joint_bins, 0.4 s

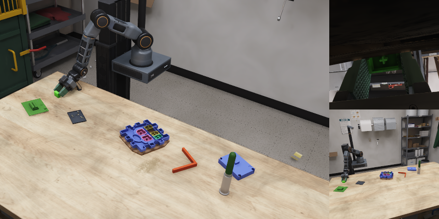R joints 123 54 108 152 42 10, -197 -498 785, -17 -83 -54, 98 -21 0, 43. Torso joints 480. Base. Camera 1252 -1846 1964, -39 74 -55, 85 51 8

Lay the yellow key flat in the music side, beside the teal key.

128 122 132 125 127 125 91 128 128 128 128
